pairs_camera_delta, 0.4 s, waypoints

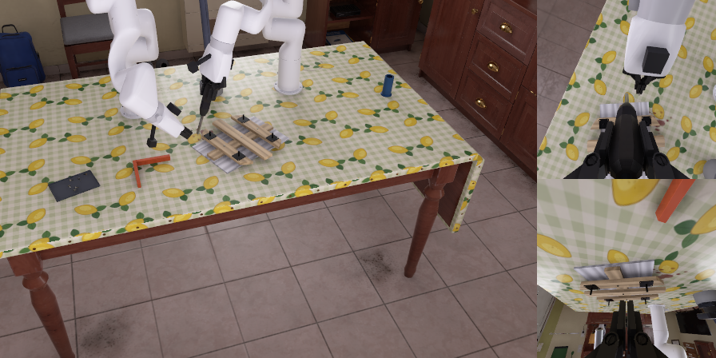R -290 -162 1823, 51 35 78, -56 -55 62, 2. L -195 -291 1737, -30 84 46, -65 -53 54, 31. Camera 1961, 3 -76 -65

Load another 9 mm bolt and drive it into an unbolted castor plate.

R: position x=+14 y=+12 z=-13 rotation rx=+1.5 ry=-2.0 rz=-1.8 grip=-2 | L: position x=+0 y=+0 z=-1 rotation rx=-0.1 ry=+0.0 rz=+0.1 grip=-31
